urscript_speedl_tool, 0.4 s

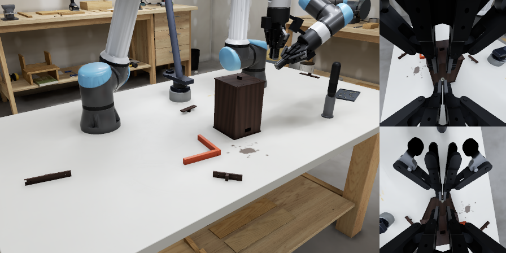R 297 260 1195, 0 100 0, 30 0 -95, 13. L 330 304 1206, -78 58 -23, -29 -1 96, 2. Camera 544, 0 42 91, 100 0 0

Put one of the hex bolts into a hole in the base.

speedl(in_tool([0.000, 0.000, 0.000, 0.00, 0.00, 0.00]), a=5) # right
rq_move(217) # right
speedl(in_tool([0.001, 0.000, 0.014, 0.00, 0.00, 0.00]), a=5) # left
rq_move(254) # left
